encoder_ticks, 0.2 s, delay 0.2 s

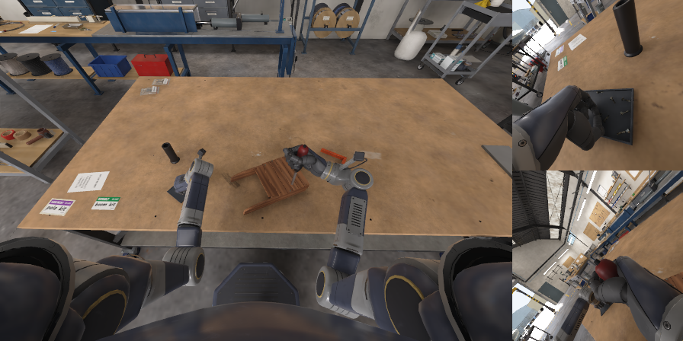R joints 6 8 14 95 90 -85 11, 437 -80 282, -23 97 3, 97 23 6, 0, tips 35 65 102, 20 38 68, 6 37 68, -9 32 64, -22 31 61. L joints -10 19 11 72 -40 -85 92, 499 307 -3, 11 0 -99, -3 -100 0, 0, tips 18 -40 105, 19 -54 106, 6 -45 63, -10 -42 56, -22 -42 51. Torso joints 608. Base. Head 0 55. Camera 105 0 698, 57 0 -82, 0 -100 0
2112,2137,2204,3134,3077,1082,2175,0,35,65,102,20,38,68,6,37,68,-9,32,64,-22,31,61,1935,2263,2169,2870,1589,1086,3094,0,18,-40,105,19,-54,106,6,-45,63,-10,-42,56,-22,-42,51,608,0,0,2048,2047,2673

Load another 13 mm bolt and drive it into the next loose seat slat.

2113,2137,2204,3137,3074,1081,2176,0,34,70,99,21,46,55,5,43,57,-11,41,55,-23,42,47,1934,2267,2169,2890,1590,1067,3078,0,18,-43,103,19,-51,105,6,-45,63,-10,-43,56,-21,-42,52,608,0,0,2048,2047,2673
